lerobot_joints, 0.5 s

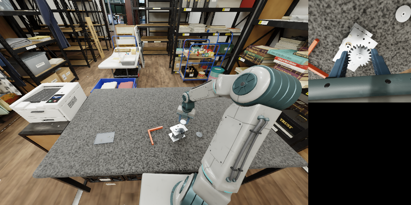R joints 38 27 40 118 -25 44 -140, 490 -46 170, 0 -1 -100, -40 -92 1, 43. Torso joints 505. Base. Camera 8 153 764, 75 2 -66, 3 -100 0
{"j1.pos": 38.4, "j2.pos": 26.5, "j3.pos": 39.6, "j4.pos": 117.7, "j5.pos": -25.1, "j6.pos": 44.2, "j7.pos": -139.6, "grip.pos": 39, "t1.pos": 504.9, "forward.pos": 0.0, "left.pos": 0.0, "turn_left.pos": 0.0}

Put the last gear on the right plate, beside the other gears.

{"j1.pos": 33.6, "j2.pos": 32.4, "j3.pos": 39.3, "j4.pos": 117.1, "j5.pos": -31.5, "j6.pos": 41.6, "j7.pos": -143.0, "grip.pos": 31, "t1.pos": 504.9, "forward.pos": 0.0, "left.pos": 0.0, "turn_left.pos": 0.0}
